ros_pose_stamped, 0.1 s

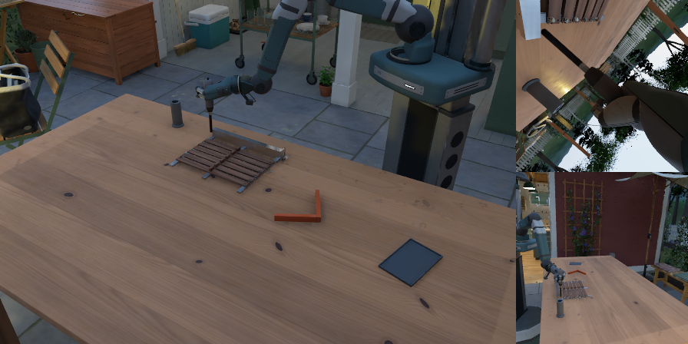R 598 -455 183, 27 -96 -8, 96 27 -8, 0, tips 35 64 103, 20 38 68, 6 36 69. Base. Camera 1239 1015 880, -43 -71 -55, -85 52 -1
pose: {position: {x: 0.5975, y: -0.4547, z: 0.1833}, orientation: {x: 0.420, y: 0.601, z: -0.433, w: 0.524}}
gripper: {position: 0.0000}
thumb: {thumb_x: 0.0352, thumb_y: 0.0638, thumb_z: 0.1026}
index: {index_x: 0.0200, index_y: 0.0376, index_z: 0.0681}
middle: {middle_x: 0.0055, middle_y: 0.0358, middle_z: 0.0688}
base: {forward: 0.0000, left: 0.0000, turn_left: 0.000}

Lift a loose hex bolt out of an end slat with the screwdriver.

pose: {position: {x: 0.5975, y: -0.4545, z: 0.1838}, orientation: {x: 0.421, y: 0.602, z: -0.431, w: 0.523}}
thumb: {thumb_x: 0.0348, thumb_y: 0.0658, thumb_z: 0.1020}
index: {index_x: 0.0201, index_y: 0.0456, index_z: 0.0580}
middle: {middle_x: 0.0062, middle_y: 0.0440, middle_z: 0.0570}
